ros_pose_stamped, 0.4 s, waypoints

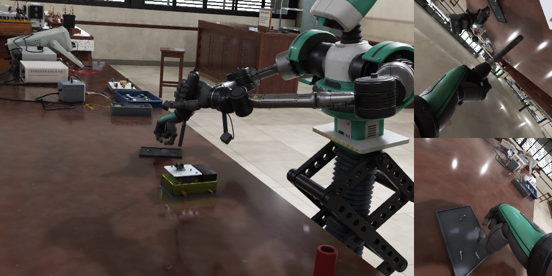R 563 -316 21, 6 -2 -100, 38 -92 5, 3, tips 18 33 107, 18 60 108, 7 43 74, -10 40 66, -21 39 59. L 676 38 264, 95 -32 2, 32 94 12, 0, tips 36 -63 103, 20 -36 70, 5 -35 70, -9 -30 67, -21 -29 65. Base. Camera 1105 1400 540, -37 -89 -26, -93 36 8
right_pose: {position: {x: 0.5627, y: -0.3160, z: 0.0214}, orientation: {x: 0.980, y: 0.195, z: 0.029, w: 0.018}}
right_gripper: {position: 0.0034}
right_thumb: {thumb_x: 0.0176, thumb_y: 0.0335, thumb_z: 0.1065}
right_index: {index_x: 0.0183, index_y: 0.0603, index_z: 0.1078}
right_middle: {middle_x: 0.0066, middle_y: 0.0434, middle_z: 0.0742}
right_ring: {ring_x: -0.0098, ring_y: 0.0400, ring_z: 0.0661}
right_little: {little_x: -0.0213, little_y: 0.0392, little_z: 0.0595}
left_pose: {position: {x: 0.6758, y: 0.0382, z: 0.2641}, orientation: {x: 0.155, y: 0.682, z: -0.076, w: 0.711}}
left_gripper: {position: 0.0000}
left_thumb: {thumb_x: 0.0356, thumb_y: -0.0631, thumb_z: 0.1032}
left_index: {index_x: 0.0199, index_y: -0.0362, index_z: 0.0701}
left_middle: {middle_x: 0.0055, middle_y: -0.0348, middle_z: 0.0700}
left_ring: {ring_x: -0.0089, ring_y: -0.0301, ring_z: 0.0667}
left_little: {little_x: -0.0210, little_y: -0.0286, little_z: 0.0653}
base: {forward: 0.0000, left: 0.0000, turn_left: 0.000}

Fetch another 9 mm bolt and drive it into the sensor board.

right_pose: {position: {x: 0.5623, y: -0.3160, z: 0.0212}, orientation: {x: 0.980, y: 0.195, z: 0.029, w: 0.018}}
right_gripper: {position: 0.0028}
right_thumb: {thumb_x: 0.0177, thumb_y: 0.0340, thumb_z: 0.1064}
right_index: {index_x: 0.0184, index_y: 0.0606, index_z: 0.1077}
right_middle: {middle_x: 0.0066, middle_y: 0.0434, middle_z: 0.0744}
right_ring: {ring_x: -0.0098, ring_y: 0.0403, ring_z: 0.0658}
right_little: {little_x: -0.0209, little_y: 0.0391, little_z: 0.0592}
left_pose: {position: {x: 0.6540, y: 0.0193, z: 0.2831}, orientation: {x: 0.251, y: 0.652, z: -0.165, w: 0.696}}
left_thumb: {thumb_x: 0.0344, thumb_y: -0.0654, thumb_z: 0.1021}
left_index: {index_x: 0.0204, index_y: -0.0432, index_z: 0.0561}
left_middle: {middle_x: 0.0047, middle_y: -0.0448, middle_z: 0.0560}
left_ring: {ring_x: -0.0101, ring_y: -0.0402, ring_z: 0.0507}
left_little: {little_x: -0.0227, little_y: -0.0406, little_z: 0.0475}
